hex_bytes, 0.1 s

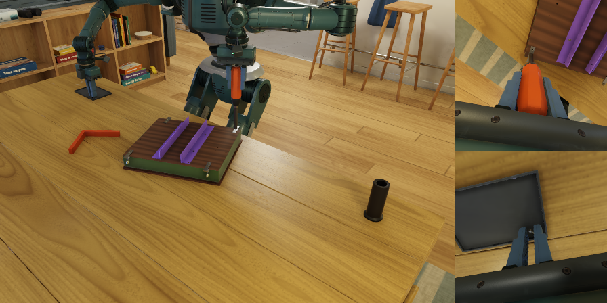R -571 638 1507, 0 100 0, 77 0 -63, 10. L 28 451 1133, 0 100 0, -98 0 22, 30. Base. Camera 661, 0 52 85, 100 0 0

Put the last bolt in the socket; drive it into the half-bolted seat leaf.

7FB80281B800800800E83800800800800800800FDA800800800
